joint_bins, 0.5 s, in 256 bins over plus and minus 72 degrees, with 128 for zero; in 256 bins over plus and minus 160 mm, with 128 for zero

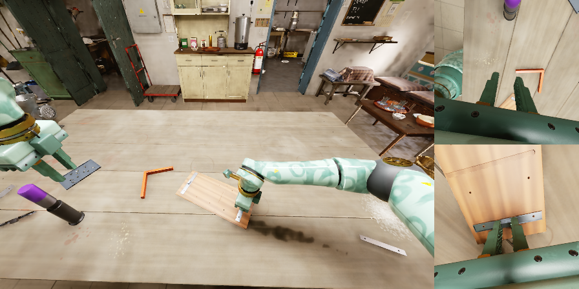R joints 80 28 -100 105 -139 91 -11, 417 -93 786, 0 0 -100, 91 -41 0, 17. L joints 115 84 -94 120 -125 123 -96, 381 401 1033, 0 -1 -100, 100 1 0, 28. Torso joints 296. Base. Camera 166 2 1337, 73 2 -68, 2 -100 0

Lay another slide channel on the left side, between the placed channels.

128 128 128 128 128 128 128 64 128 128 128 128 128 128 128 64 128 128 128 128
